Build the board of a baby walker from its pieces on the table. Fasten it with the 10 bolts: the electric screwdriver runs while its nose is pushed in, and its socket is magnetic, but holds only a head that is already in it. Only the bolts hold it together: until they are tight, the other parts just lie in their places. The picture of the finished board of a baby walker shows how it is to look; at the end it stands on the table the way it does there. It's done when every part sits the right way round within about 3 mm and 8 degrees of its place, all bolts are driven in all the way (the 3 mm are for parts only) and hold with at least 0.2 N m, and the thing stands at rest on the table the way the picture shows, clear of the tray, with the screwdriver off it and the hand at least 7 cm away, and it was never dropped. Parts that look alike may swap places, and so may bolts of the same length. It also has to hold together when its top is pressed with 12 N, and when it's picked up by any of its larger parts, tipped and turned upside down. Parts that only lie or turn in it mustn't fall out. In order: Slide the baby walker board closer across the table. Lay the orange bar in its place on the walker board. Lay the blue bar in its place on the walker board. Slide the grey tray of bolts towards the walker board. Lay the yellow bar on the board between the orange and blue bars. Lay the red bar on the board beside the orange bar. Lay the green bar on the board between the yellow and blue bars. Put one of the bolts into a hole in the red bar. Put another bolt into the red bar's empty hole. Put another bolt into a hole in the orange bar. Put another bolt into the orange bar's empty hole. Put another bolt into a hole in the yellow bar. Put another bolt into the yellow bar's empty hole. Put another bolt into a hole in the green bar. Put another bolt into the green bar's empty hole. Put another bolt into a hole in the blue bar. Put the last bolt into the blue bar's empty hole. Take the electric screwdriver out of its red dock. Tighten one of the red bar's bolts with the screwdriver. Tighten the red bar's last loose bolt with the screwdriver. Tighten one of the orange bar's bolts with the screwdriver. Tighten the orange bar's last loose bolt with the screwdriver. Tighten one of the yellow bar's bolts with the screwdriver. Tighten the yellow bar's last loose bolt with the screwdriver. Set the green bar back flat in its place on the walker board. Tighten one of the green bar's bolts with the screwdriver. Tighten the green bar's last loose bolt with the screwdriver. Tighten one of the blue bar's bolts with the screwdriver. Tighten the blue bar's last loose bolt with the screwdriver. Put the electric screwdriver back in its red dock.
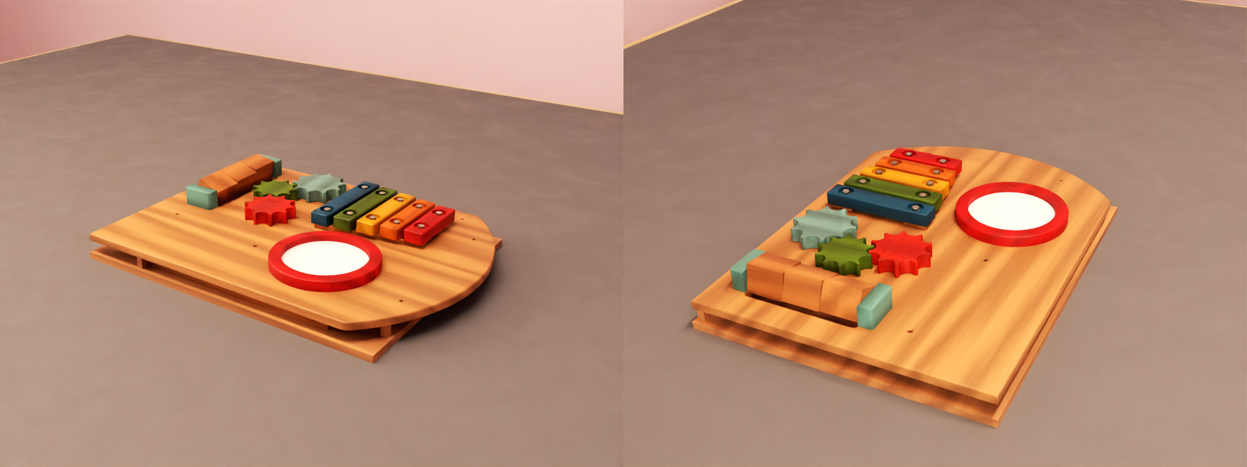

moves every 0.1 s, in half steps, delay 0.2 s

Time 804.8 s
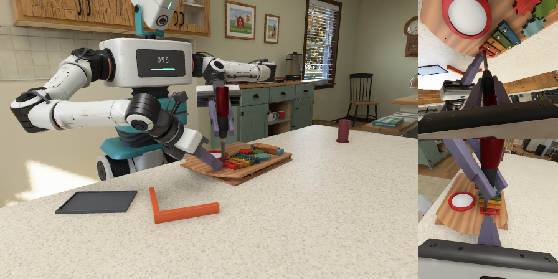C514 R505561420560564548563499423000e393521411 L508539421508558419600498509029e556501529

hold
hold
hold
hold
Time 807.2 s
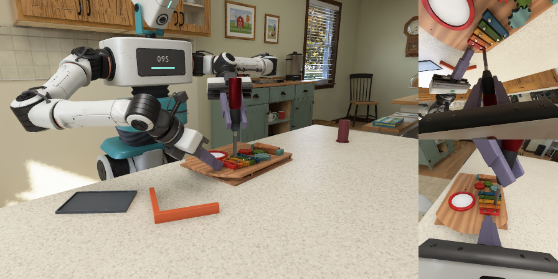C514 R505561420560564548563499423000e393520412 L518534418508558419600499509029e558495533

hold
hold
hold
hold
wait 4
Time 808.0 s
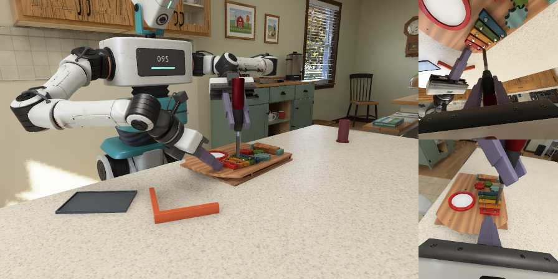C514 R505561420560564548563499423000e393520412 L518534418508558419600499509029e558495533

hold
hold
hold
hold
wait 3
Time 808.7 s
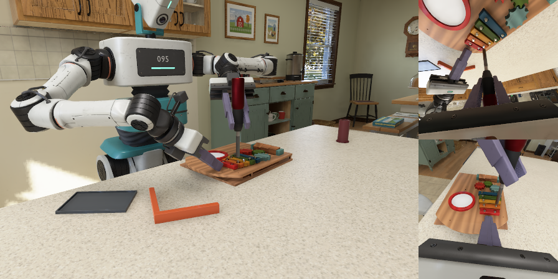C514 R505561420560564548563499423000e393520412 L518534418508558419600499509029e558495533

hold
hold
hold
hold
hold
